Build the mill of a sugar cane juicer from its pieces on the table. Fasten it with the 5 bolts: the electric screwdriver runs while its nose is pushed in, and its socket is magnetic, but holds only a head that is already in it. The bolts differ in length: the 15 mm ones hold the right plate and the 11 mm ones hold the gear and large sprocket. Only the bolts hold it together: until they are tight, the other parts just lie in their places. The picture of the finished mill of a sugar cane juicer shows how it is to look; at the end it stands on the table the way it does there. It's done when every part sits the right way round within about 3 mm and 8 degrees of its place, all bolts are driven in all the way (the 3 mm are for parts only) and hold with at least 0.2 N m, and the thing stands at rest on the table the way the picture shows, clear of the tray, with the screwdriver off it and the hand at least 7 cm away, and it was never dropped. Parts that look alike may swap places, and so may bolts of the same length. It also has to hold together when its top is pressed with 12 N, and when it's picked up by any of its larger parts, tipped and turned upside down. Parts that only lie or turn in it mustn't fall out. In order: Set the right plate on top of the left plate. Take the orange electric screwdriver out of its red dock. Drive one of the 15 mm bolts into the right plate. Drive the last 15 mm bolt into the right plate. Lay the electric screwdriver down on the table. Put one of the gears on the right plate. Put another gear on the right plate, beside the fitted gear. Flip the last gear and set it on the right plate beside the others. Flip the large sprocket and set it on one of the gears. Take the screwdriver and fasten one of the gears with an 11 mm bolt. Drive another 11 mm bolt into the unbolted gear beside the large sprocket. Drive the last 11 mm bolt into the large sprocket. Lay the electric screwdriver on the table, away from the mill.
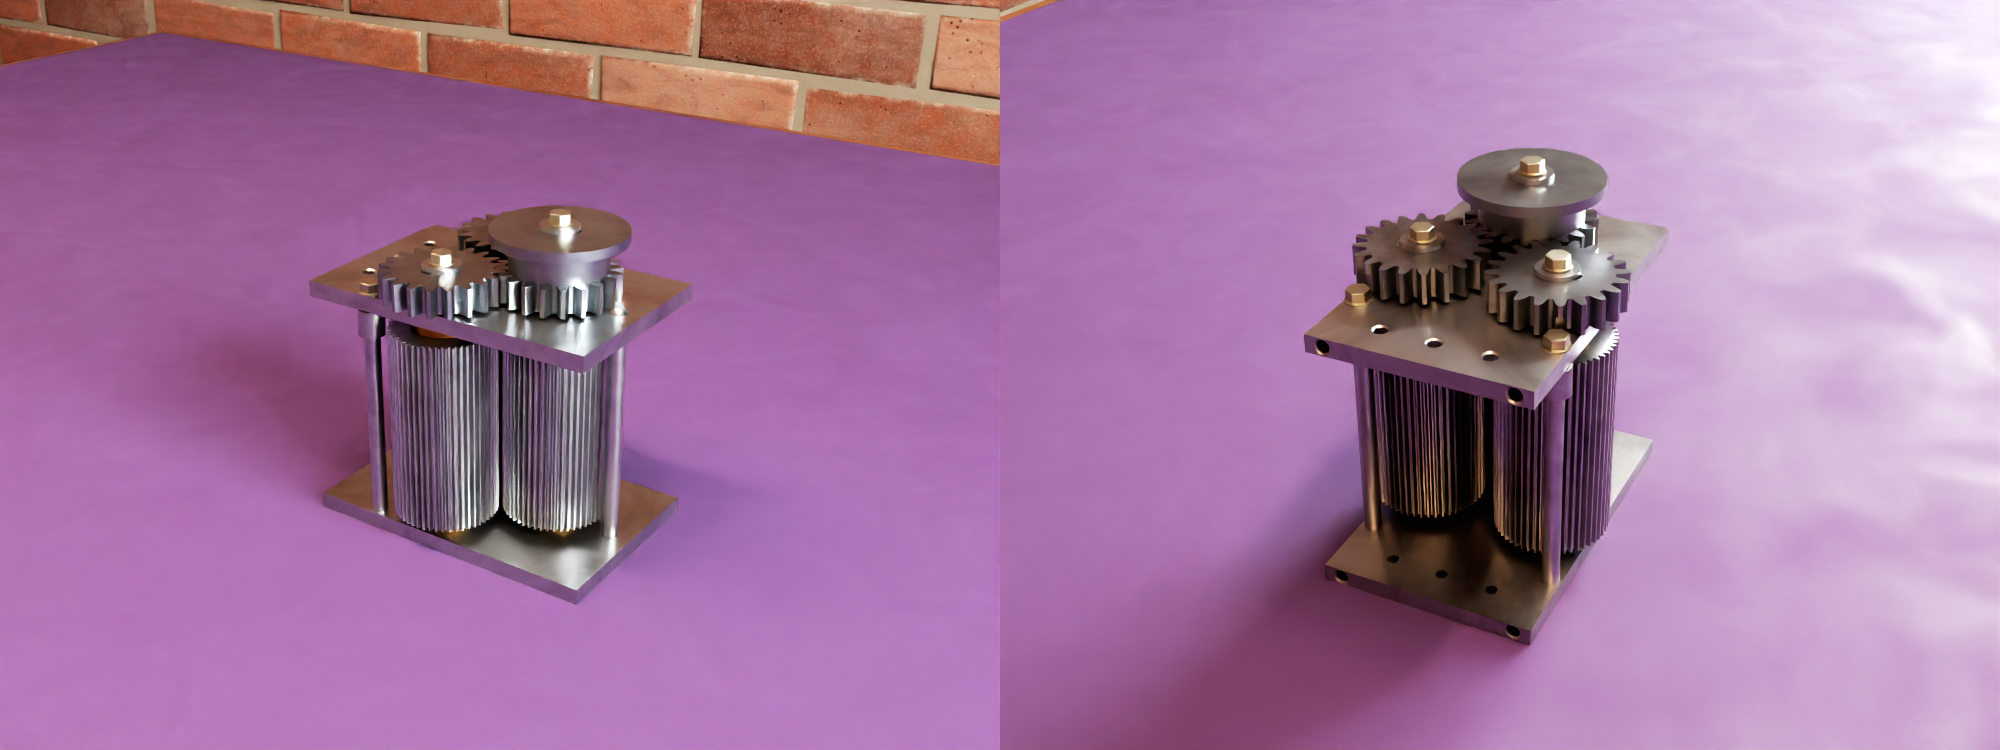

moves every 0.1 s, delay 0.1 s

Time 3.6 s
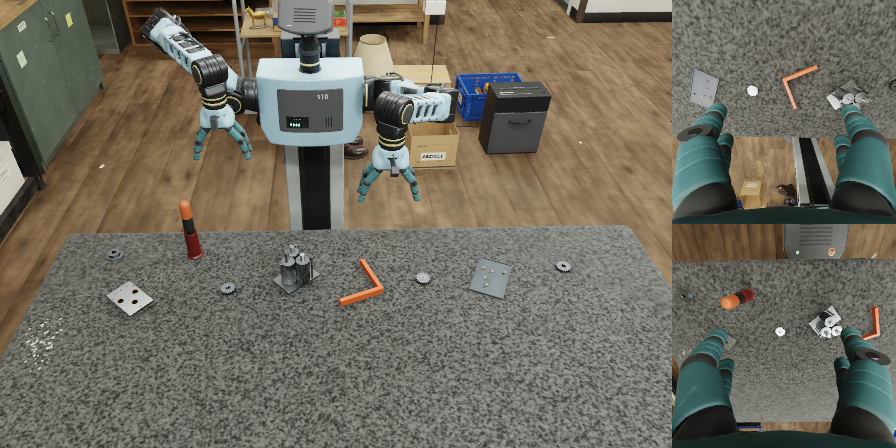C540 R419699552500600501600500502112t519434631i519566631m481566631r481434631e378643619 L526704518499600501400499493112t519566631i519434631m481434631r481566631e563677578

R500500501 L500499501
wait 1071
B500497500
B501491500
L499500502 B501483500
R497500501 B501474500
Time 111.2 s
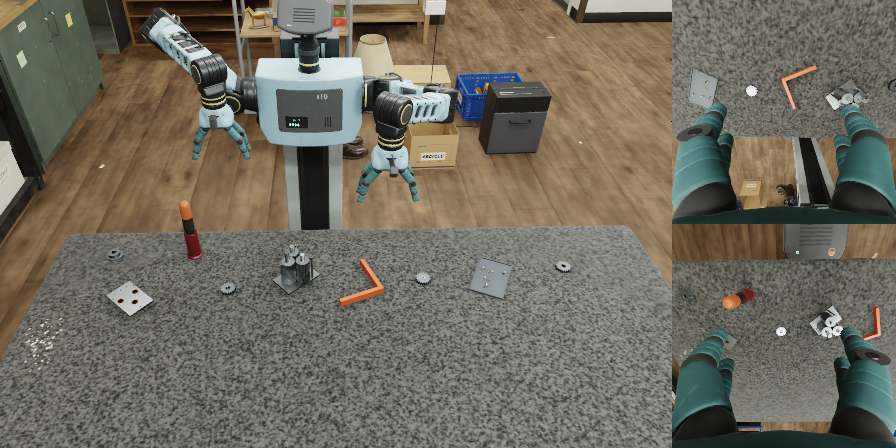C540 R418698552500600501600500502112t519434631i519566631m481566631r481434631e377643619 L525705518499600501400499493112t519566631i519434631m481434631r481566631e561677578

B502466500
B503460500
L498499501 B503454500
B503447500
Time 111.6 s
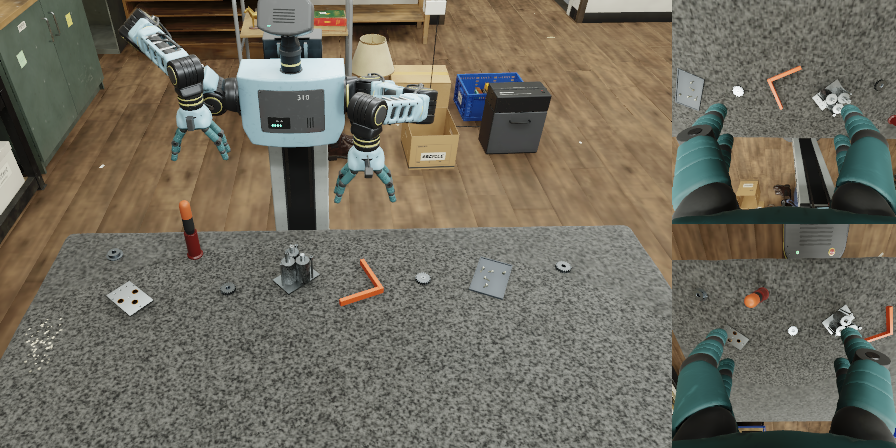C540 R403699551500600501600500502112t519434631i519566631m481566631r481434631e364643618 L509705517499600501400499493112t519566631i519434631m481434631r481566631e548677577

B503442500
B503438500
B504434499
B504431499
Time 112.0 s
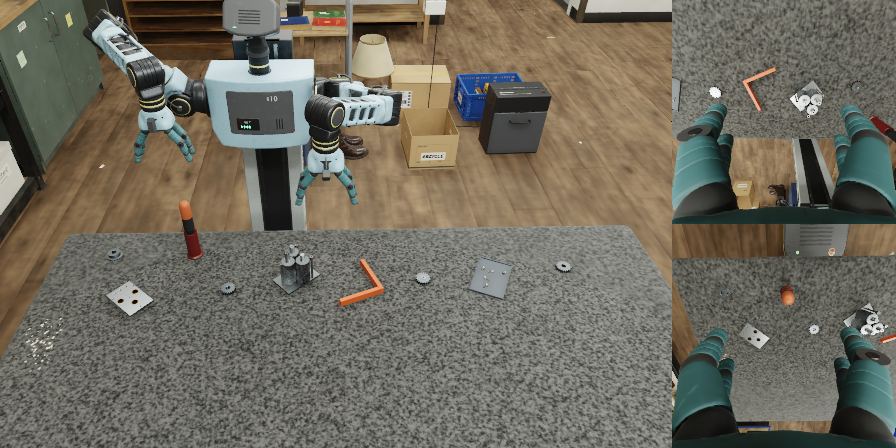C540 R375698549500600501600500502112t519434631i519566631m481566631r481434631e334643616 L482705515499600501400499493112t519566631i519434631m481434631r481566631e518677575

B504430500
B504429500
B504429500
B504431500
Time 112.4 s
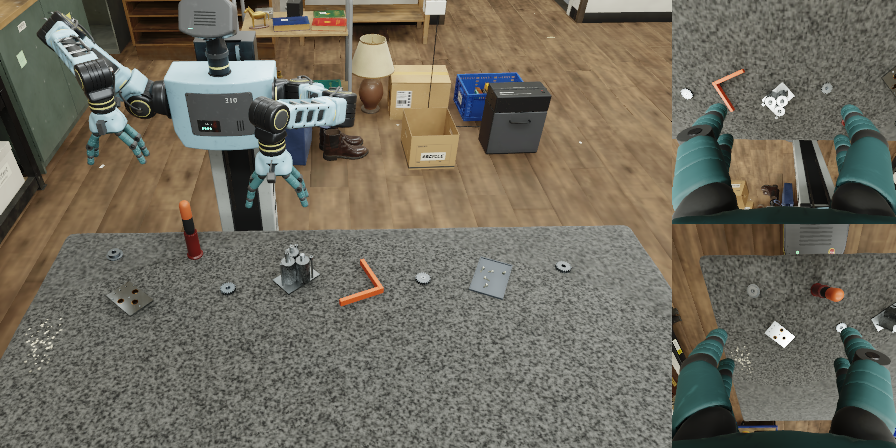C540 R349699547500600501600500502112t519434631i519566631m481566631r481434631e312643615 L456705513499600501400499493112t519566631i519434631m481434631r481566631e496677573

B504433500
B504436500
B504440500
B503445500
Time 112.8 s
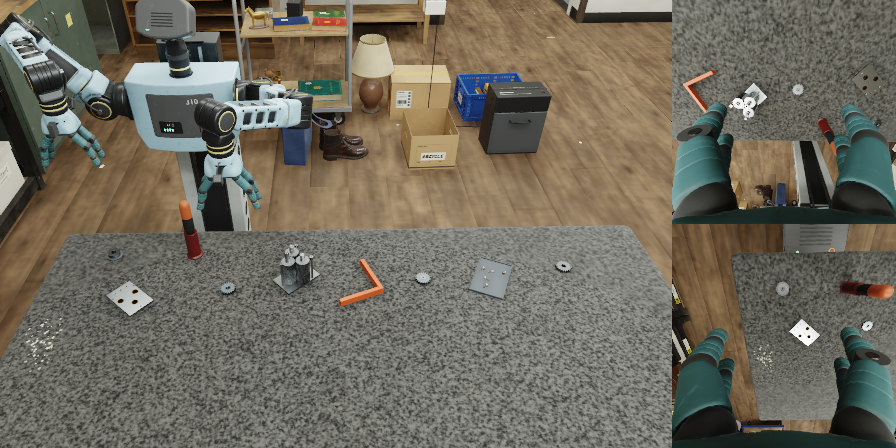C540 R321699545500600501600500502112t519434631i519566631m481566631r481434631e284643613 L428705511499600501400499493112t519566631i519434631m481434631r481566631e468677571

B503451500
B503457500
B502464500
B501471500
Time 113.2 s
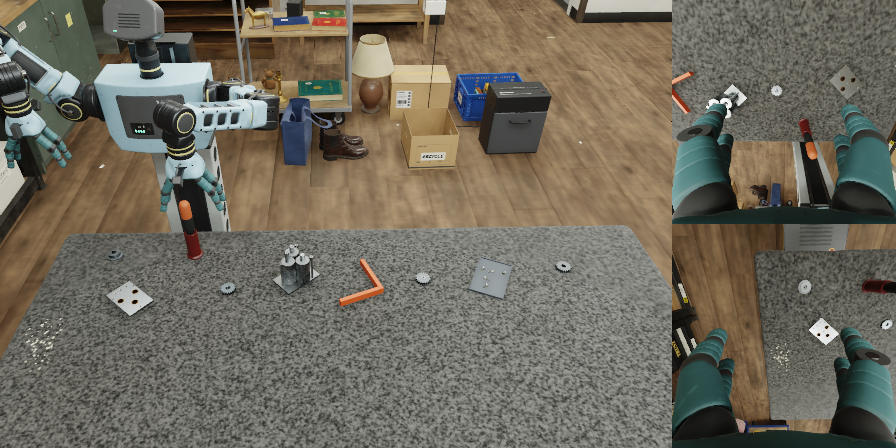C540 R300699544501600501600499502112t519434631i519566631m481566631r481434631e259643611 L406704509499600501400499493112t519566631i519434631m481434631r481566631e444677569

B501479500
B501487500
hold
hold
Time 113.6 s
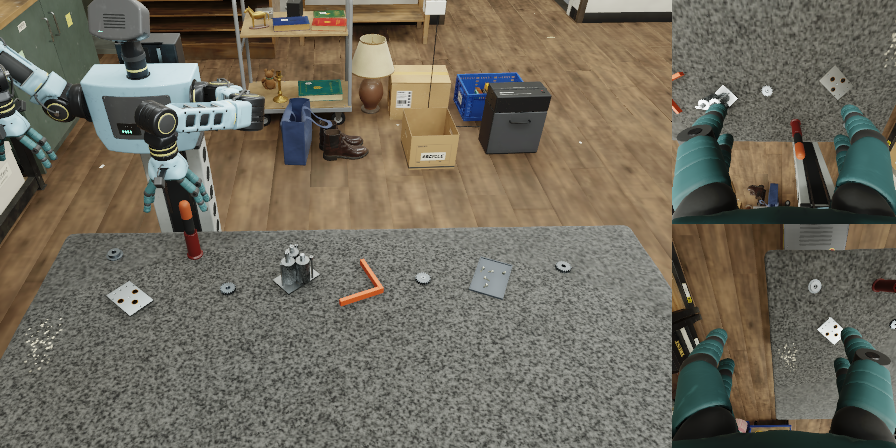C540 R294699543501600501600499502112t519434631i519566631m481566631r481434631e253643610 L400704509499600501400499493112t519566631i519434631m481434631r481566631e438677569

hold
hold
hold
hold
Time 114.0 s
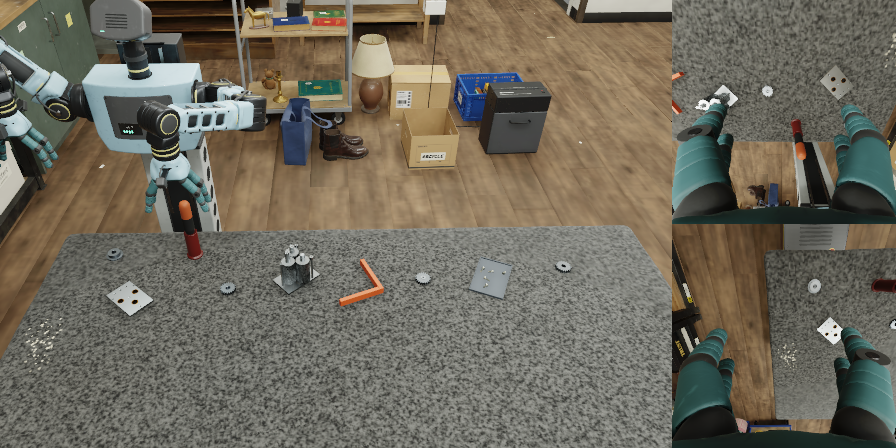C540 R295698543500600501600500502112t519434631i519566631m481566631r481434631e253643610 L401705509499600501400499493112t519566631i519434631m481434631r481566631e438677569

hold
hold
hold
hold
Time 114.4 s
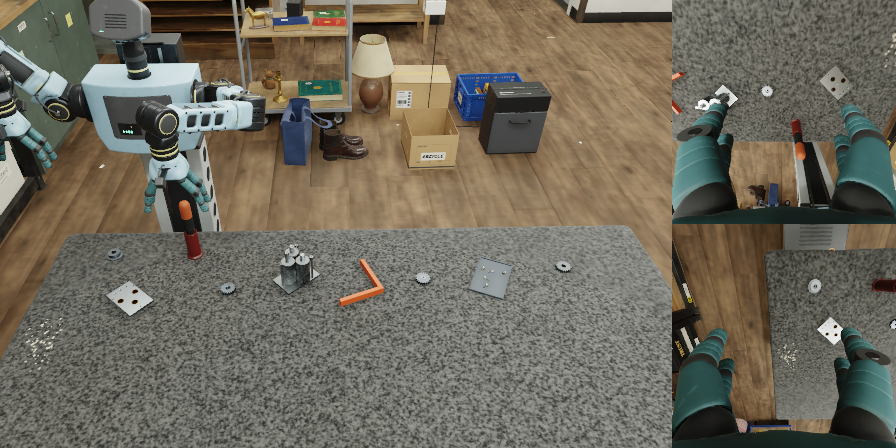C540 R294699543500600501600500502112t519434631i519566631m481566631r481434631e253643610 L401705509499600501400499493112t519566631i519434631m481434631r481566631e438677569

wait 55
L500500501t500498501i500502501m500502501r500498501
L498503502t500494502i500509503m500509503r500491503
L496508502499499500500t500488504i500518505m500518505r500482505e501499501
L492516503499498499500t500480504i500532505m500532505r500468505
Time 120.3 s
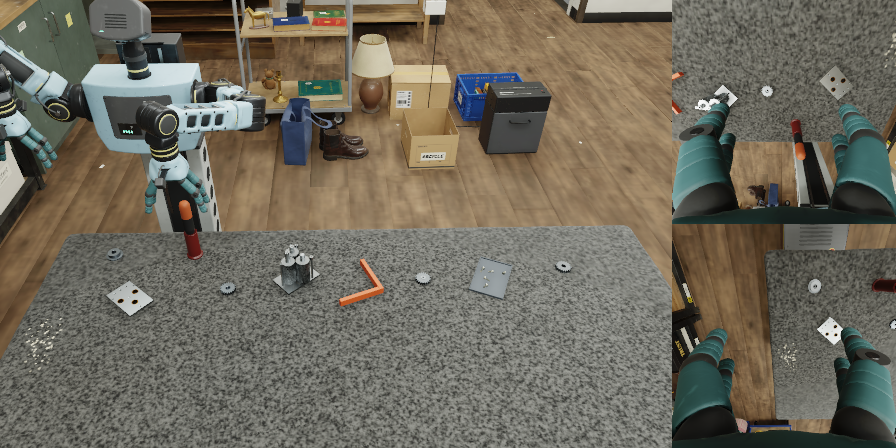C540 R294699543500600501600500502112t519434631i519566631m481566631r481434631e253643610 L401705509499600501400499493108t519562632i519438633m481438633r481562633e438677569

L488524504498495499500t500482503i500530503m500530503r500470503e505500502
L485534505496492498500t500480500i500533498m500533498r500467498
L482543506493488497500t500489499i500517497m500517497r500483497
L478551508491485497500t500514496i500477495m500477495r500523495
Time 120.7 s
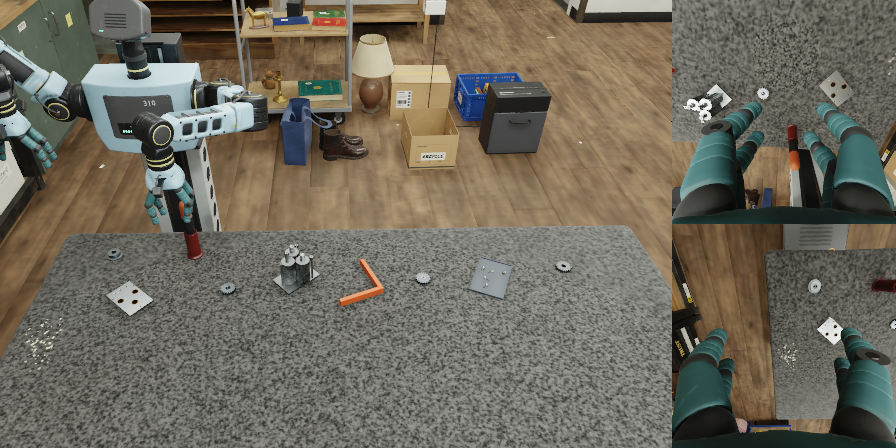C540 R294699543500600501600500502112t519434631i519566631m481566631r481434631e253642610 L396714509501600497401501487050t519539636i519473636m481473636r481527636e439677569

L475555508489482497500t500505496i500481496m500481496r500519496
L471558507489481497500t500514496i500473496m500473496r500527496
L469559506490480498500t500499498i500493497m500493497r500507497
L466557505491480500500t500509499i500489499m500489499r500511499
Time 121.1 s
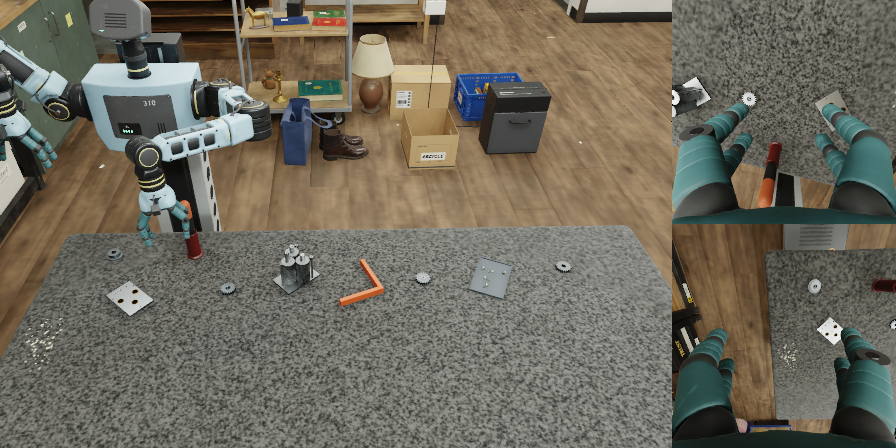C540 R294699543500600501600500502112t519434631i519566631m481566631r481434631e253642610 L388733511508599486406503466080t519549632i519453632m481453632r481547632e441683568

L465554505493480502500t500504500i500495500m500495500r500505500
L462551505496480503500i500496500m500496500r500504500e472518487
L459549505499480505500
L456547504502481506500
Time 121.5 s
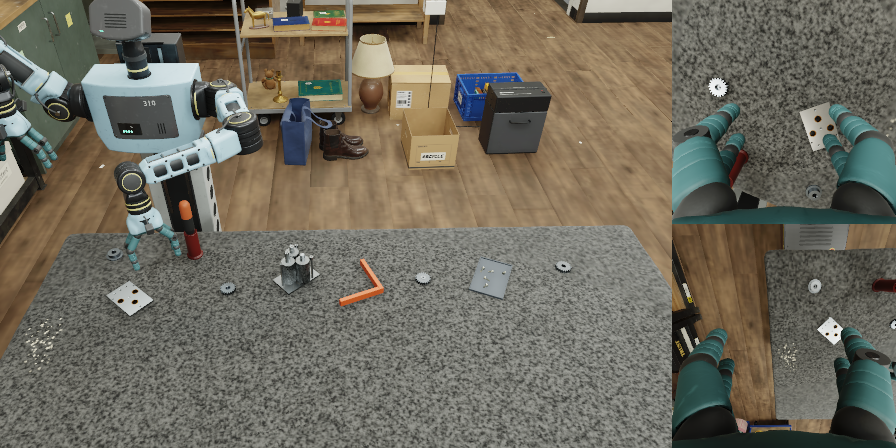C540 R294699543500600501600500502112t519434631i519566631m481566631r481434631e253642610 L375752512511598482417499445091t519554631i519447632m481447631r481553631e434689564

L454546505504482507500
L453545504507483508500
L455544505509485509500
L461543504510487509500
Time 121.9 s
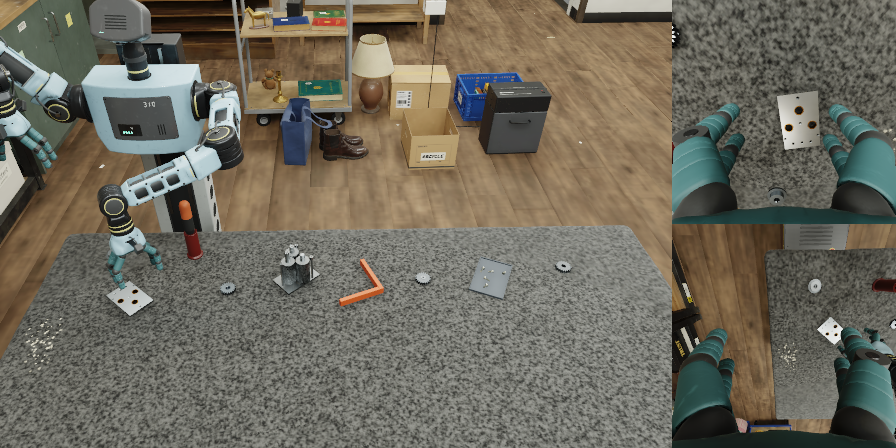C540 R294699543500600501600500502112t519434631i519566631m481566631r481434631e253643610 L359768513507599489430497428091t519554631i519447631m481447631r481553631e421698560

L471540504509490507500
L482536504
L491530504
L496522502
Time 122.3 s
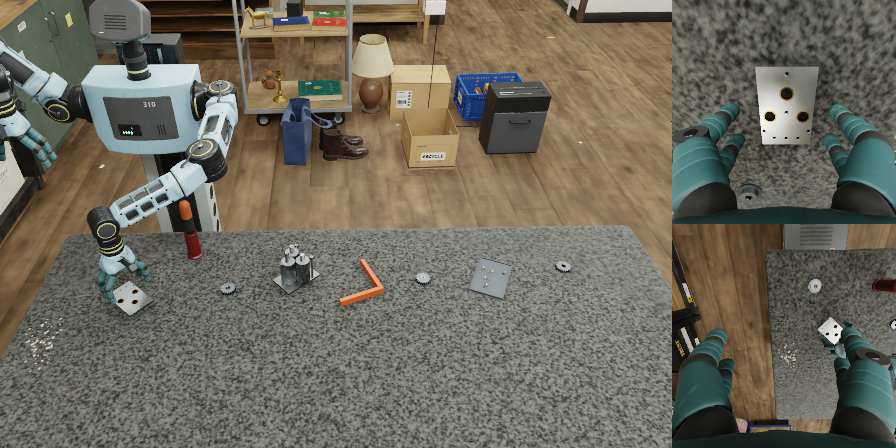C540 R294699543500600501600500502112t519434631i519566631m481566631r481434631e253643610 L349782514500600500439500421091t519554631i519447631m481447631r481553631e409708560

L499514501
hold
L501503501500500501500
L501500501
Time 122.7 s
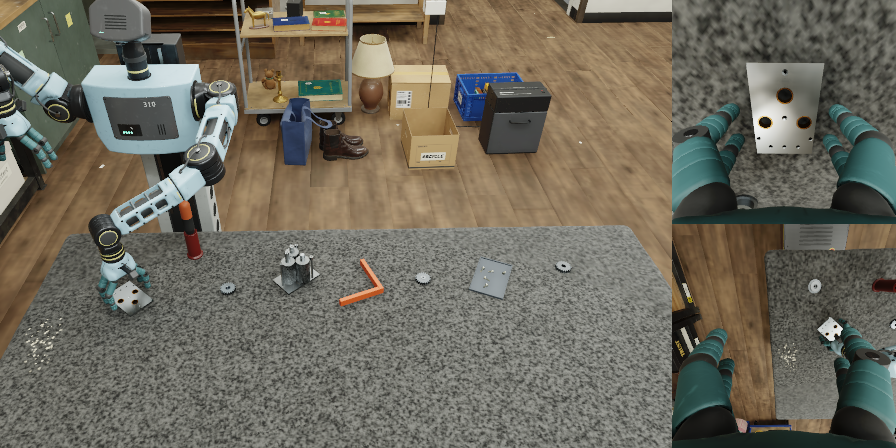C540 R294699543500600501600500502112t519434631i519566631m481566631r481434631e253643610 L348787515500600499439500421091t519554631i519447631m481447631r481553631e407711560

hold
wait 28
L501500500
L501501500
L501503500
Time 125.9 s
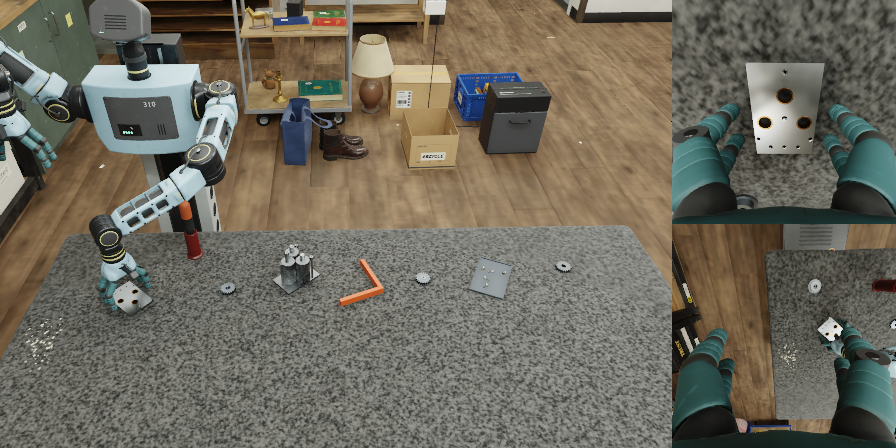C540 R294699543500600501600500502112t519434631i519566631m481566631r481434631e253643610 L348787515499600500439499421091t519554631i519447631m481447631r481553631e407711560

L501505500
L502507500
L503508500
L503508501499500500500
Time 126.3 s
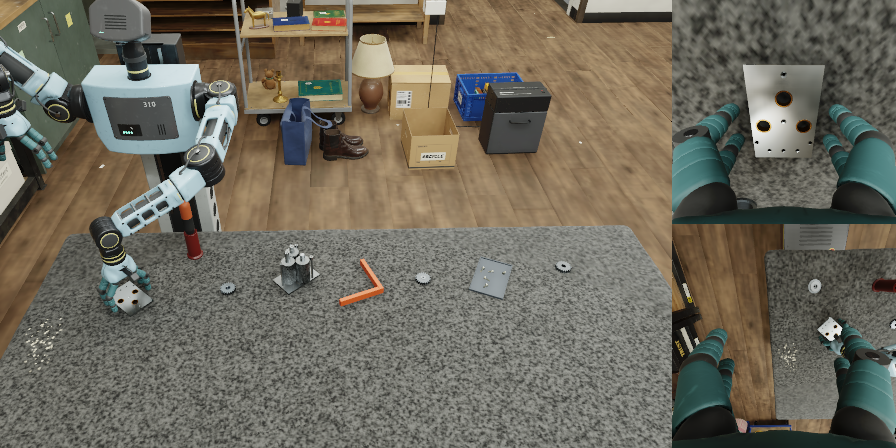C540 R294699543500600501600500502112t519434631i519566631m481566631r481434631e253643610 L349788514499600500439499421091t519554631i519447631m481447631r481553631e406712560

L502506501
hold
hold
Li500501500m500501500r500499500
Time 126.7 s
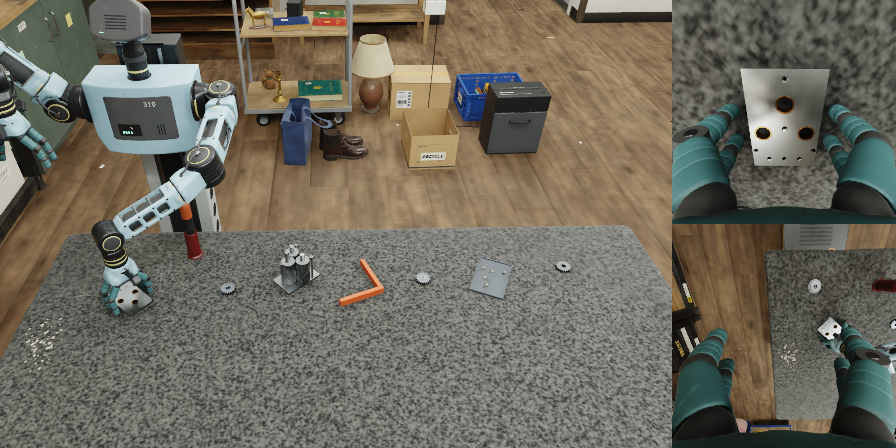C540 R294699543500600501600500502112t519434631i519566631m481566631r481434631e253643610 L349791514499600499439499421091t519554631i519447631m481447631r481553631e406713561

Lt500496501i500507501m500507501r500493501
Lt500492501i500512501m500512501r500488501
Lt500491501i500513501m500513501r500486501
Lt500495500i500506500m500507500r500493500
Lt500497499i500503499
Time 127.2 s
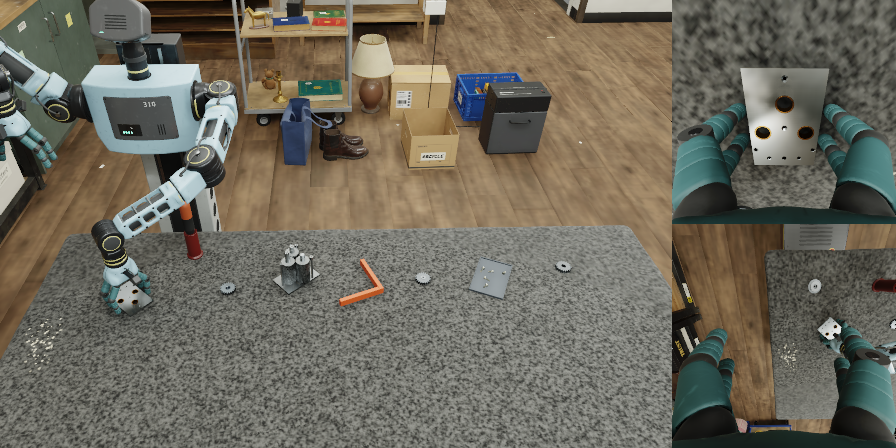C540 R294699543500600501600500502112t519434631i519566631m481566631r481434631e253643610 L349791514499600499439499421075t519547632i519456632m481454632r481546632e406713561

Lt500503499i500495499m500496499r500503499
hold
hold
Lt500506500i500493500m500492500r500507500
Lm500494500r500508500
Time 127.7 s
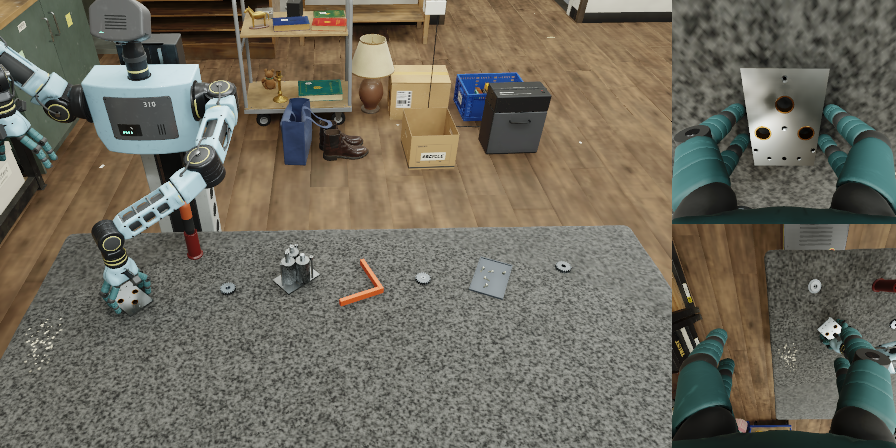C540 R294699543500600501600500502112t519434631i519566631m481566631r481434631e253643610 L349791514499600499439499421080t519548631i519452631m481453631r481547631e406713561

Lr500509500
Lr500506499
Lr500501500
Lm500501500
Lt500496501i500506501m500507501r500492502
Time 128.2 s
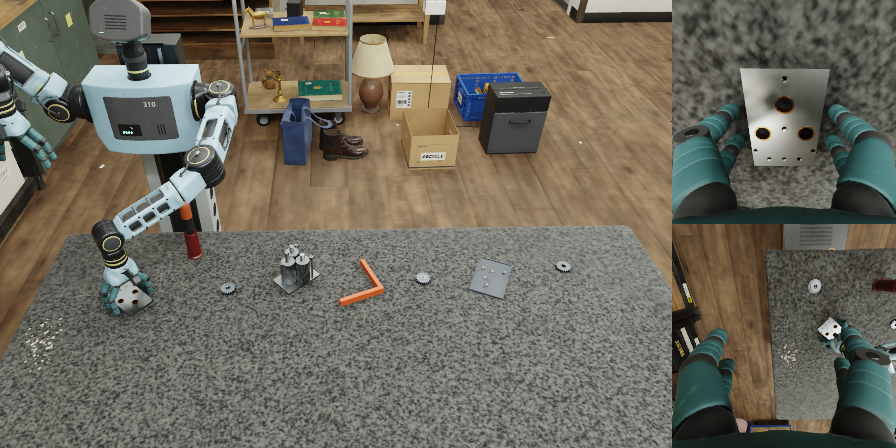C540 R294699543500600501600500502112t519434631i519566631m481566631r481434631e253643610 L349791514499600499439499421090t519553631i519447632m481447631r481555631e406713561

Lt500492501i500513501m500513501r500486502
Lt500490501i500515501m500515501r500484502
Lt500492500i500513500m500513500r500486500
Lt500485498i500523497m500524497r500475497
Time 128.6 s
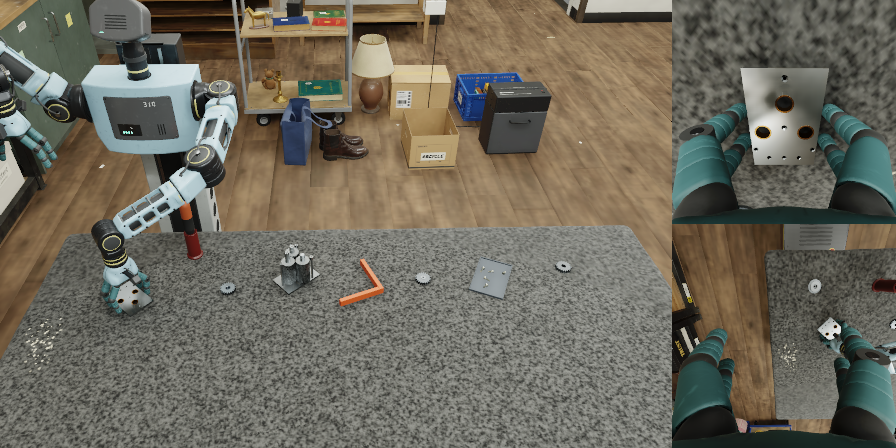C540 R294699543500600501600500502112t519434631i519566631m481566631r481434631e253643610 L349790514499600499439499421073t519545632i519457633m481457632r481546633e406713561

Lt500475496i500537492m500538491r500462492
Li500538491m500538491r500462492
hold
hold
hold
hold
hold
hold
hold
hold
hold
hold
hold
hold
hold
hold
hold
hold
Lr500463493
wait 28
L501498501
L501496500
L500492500
L500487500
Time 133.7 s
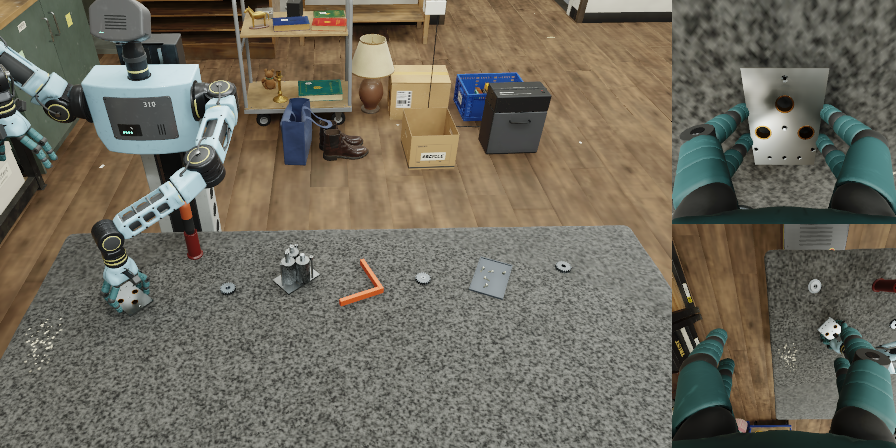C540 R294699543500600501600500502112t519434631i519566631m481566631r481434631e253643610 L349790514499600499439499421069t519543631i519458632m481458632r481543632e406713561

L500479501
L502472501500501500500
L509467499500504500500
L517466497500508500500
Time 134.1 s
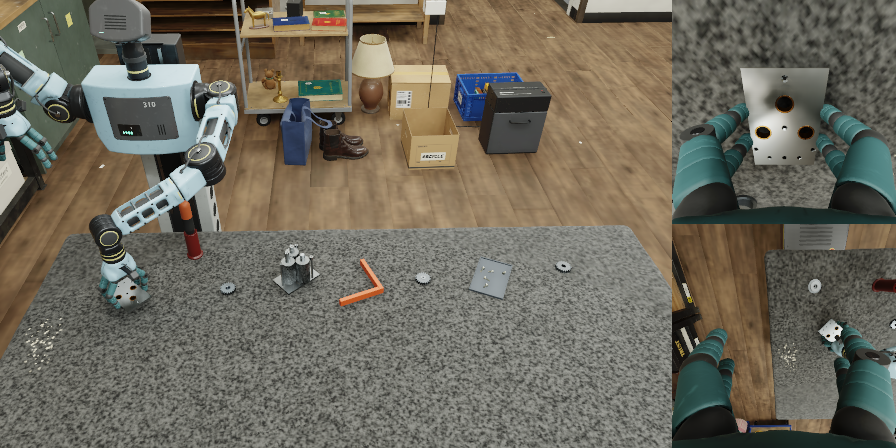C540 R294699543500600501600500502112t519434631i519566631m481566631r481434631e253643610 L349785514499600499439499421069t519543631i519458632m481458632r481543632e407710560

L528467496500513500500
L537468496500517500500
L546470496500520500500
L551472496500521500500
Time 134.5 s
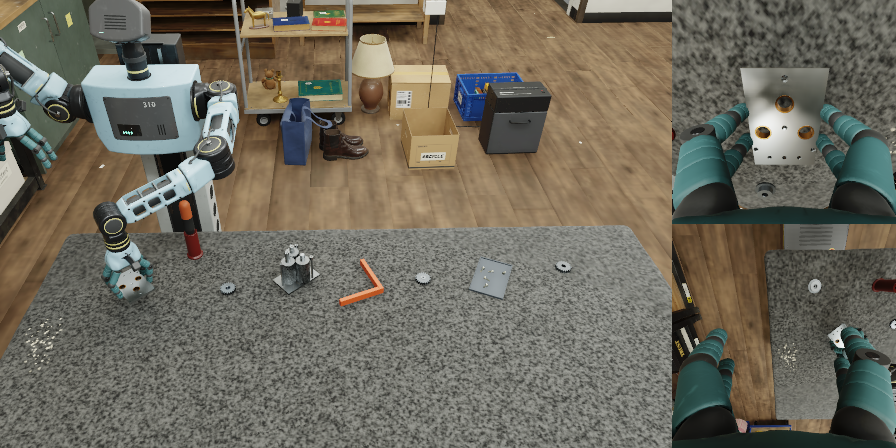C540 R294699543500600501600500502112t519434631i519566631m481566631r481434631e253643610 L356774512499600499429499429069t519543631i519458632m481458632r481543632e416704560

L552475497501522500500
L551478499501522500500
L551480502501522500500
L551481504500522500500
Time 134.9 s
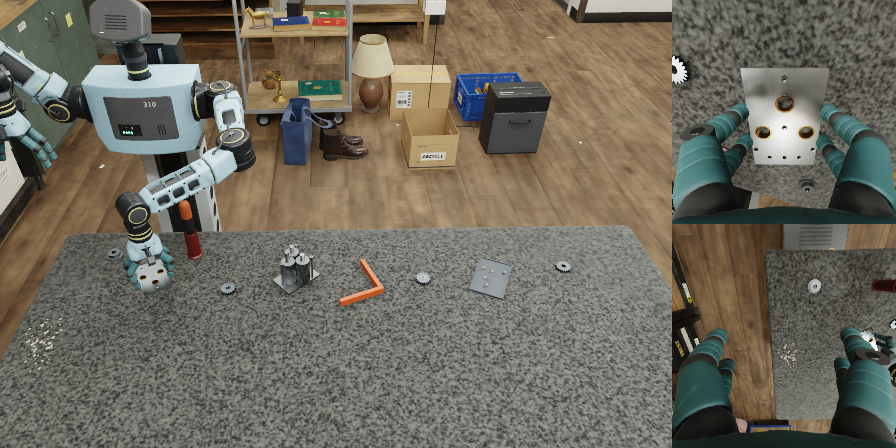C540 R294699543500600501600500502112t519434631i519566631m481566631r481434631e253643610 L376765511499600499412498452069t519543631i519458632m481458632r481543632e434699563

L553482505500522499500
L554483506500523499500
L554484507500523499500
L553484508501522500500
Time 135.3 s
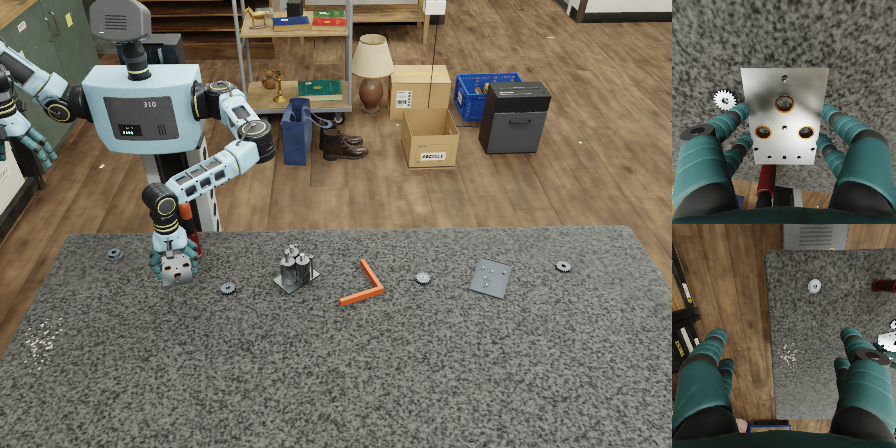C540 R294699543500600501600500502112t519434631i519566631m481566631r481434631e253643610 L391760513499600499404499474069t519543631i519458632m481458632r481543632e444697568

L552486510501522500500e531493523
L552487512501522500500
L552488514500522499500
L553489514500522499500
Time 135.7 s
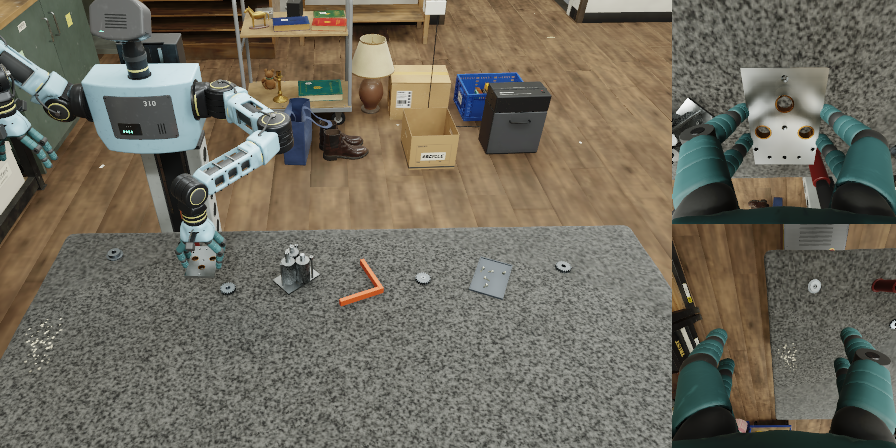C540 R294698543500600501600500502112t519434631i519566631m481566631r481434631e253642610 L409755515498600500400498500069t519543631i519458632m481458632r481543632e455695576

L554489514500522499500
L554490514500522500500
L554491516500522500500
L553492519500522500500
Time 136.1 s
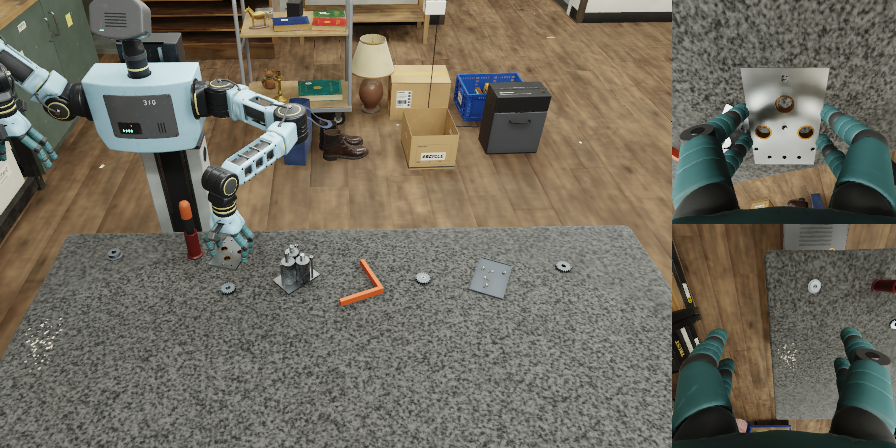C540 R294699543500600501600500502112t519434631i519566631m481566631r481434631e253642610 L428752520499600500403499526069t519543631i519458632m481458632r481543632e465695587

L553492520500522499500
L553493520500522499500
L551495520500521499500
L548498521501519499500
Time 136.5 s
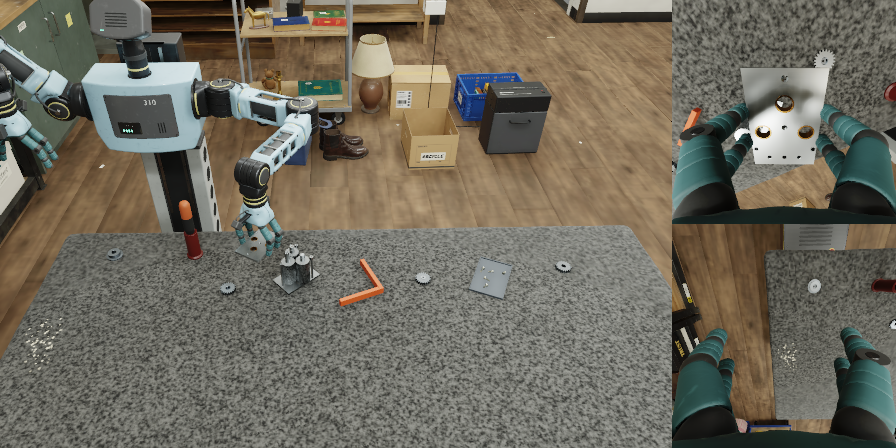C540 R295699543500600501600500502112t519434631i519566631m481566631r481434631e253642610 L446750526498600500414499550069t519543631i519458632m481458632r481543632e471695598

L543502521501517499500
L538506519501514499500
L527511514500510499500
L516515509500506500500
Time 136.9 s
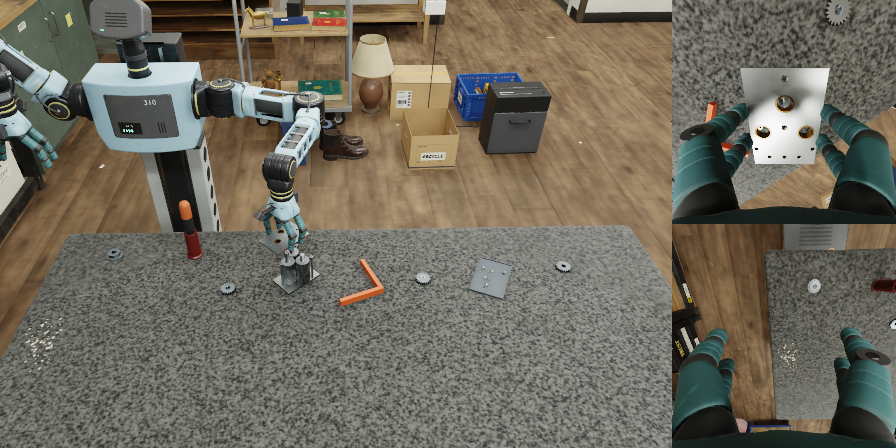C540 R295699543500600501600500502112t519434631i519566631m481566631r481434631e253642610 L462751533499600501426498567069t519543631i519458632m481458632r481543632e475696608

L506515505500503500500
L502513502
L500509501
L499506501
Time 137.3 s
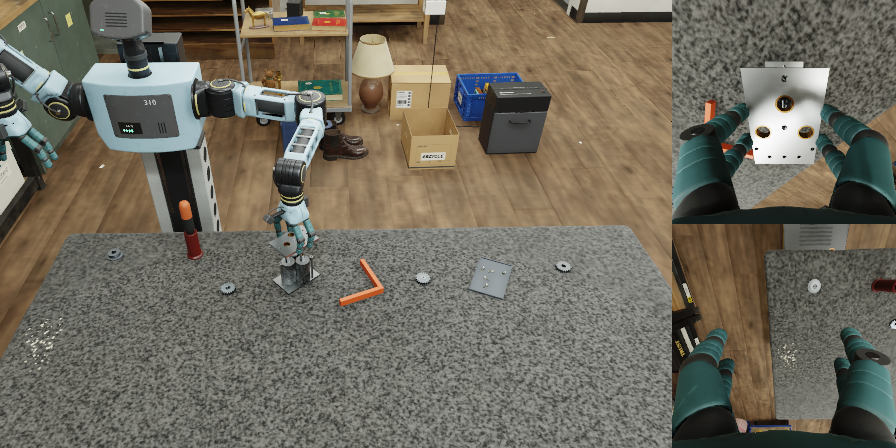C540 R295699543500600501600500502112t519434631i519566631m481566631r481434631e253642610 L467757535499600501430498571069t519543631i519458632m481458632r481543632e476697610

hold
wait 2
L499498501
hold
hold
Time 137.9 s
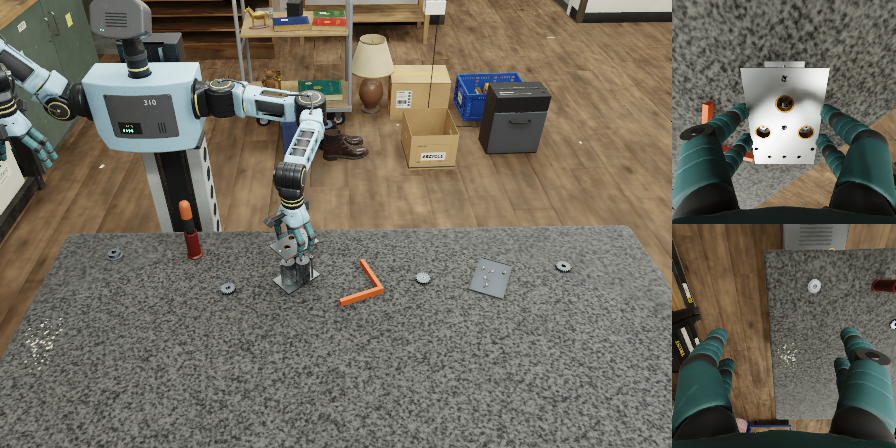C540 R295699543500600501600500502112t519434631i519566631m481566631r481434631e253642610 L467759535499600501430498571069t519543631i519458632m481458632r481543632e476698610

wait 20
L498498501t500477498
L498499501500501499500
L498500501500501498500
hold
L499500501
